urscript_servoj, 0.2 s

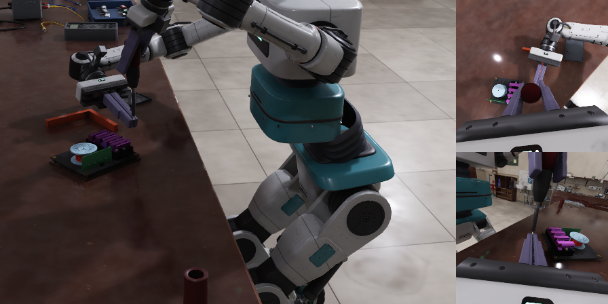R joints 57 30 -61 66 -45 85 -91, 448 -19 53, -42 87 -26, 90 44 1, 2. L joints 121 23 -96 107 -80 70 -133, 452 -17 197, 34 -26 -90, -62 -79 0, 37. Torso joints 222. Base. Camera 589 1675 758, -20 -88 -42, -98 21 4
servoj([0.9947, 0.5159, -1.0703, 1.1585, -0.7868, 1.4886, -1.5905]) # right
rq_move(252) # right
servoj([2.1047, 0.4086, -1.6837, 1.8718, -1.3939, 1.2211, -2.3238]) # left
rq_move(181) # left
set_torso([0.222])
set_base([0.000, 0.000, 0.0000])

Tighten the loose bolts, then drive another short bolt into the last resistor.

servoj([0.9921, 0.5145, -1.0676, 1.1570, -0.7817, 1.4893, -1.5932]) # right
rq_move(255) # right
servoj([2.1176, 0.3914, -1.6948, 1.8658, -1.4026, 1.2313, -2.2293]) # left
rq_move(204) # left
